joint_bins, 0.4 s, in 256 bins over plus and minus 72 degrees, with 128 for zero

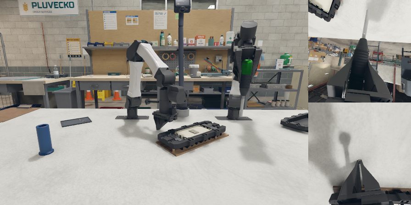R joints 41 9 121 50 90 -9, 250 -145 12, 0 0 -100, -77 64 0, 6. L joints 21 -22 107 41 91 0, 373 186 254, 77 -27 -58, 33 94 0, 35. Camera 1019 -143 312, -97 -3 -22, -3 100 0

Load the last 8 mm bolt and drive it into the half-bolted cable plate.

128 128 127 130 128 127 10 128 128 128 128 128 128 84
